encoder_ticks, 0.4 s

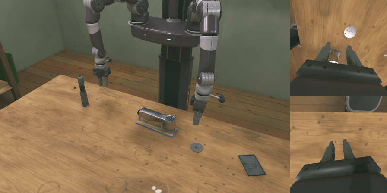R joints 20 57 30 98 -2 -4 -30, 346 -289 90, -1 1 -100, -21 98 1, 29. L joints 25 63 13 85 8 19 -118, 450 360 135, 2 -4 -100, 100 8 2, 52. Torso joints 866. Base. Camera 1330 563 861, -72 -40 -56, -48 88 -1
2271,2701,2391,3159,2026,1998,1708,29,2332,2766,2201,3014,2138,2261,709,52,866,0,0,2048

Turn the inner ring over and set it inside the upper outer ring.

2433,2779,2309,3067,2002,2087,1746,29,2332,2766,2201,3014,2137,2261,711,52,866,0,0,2048
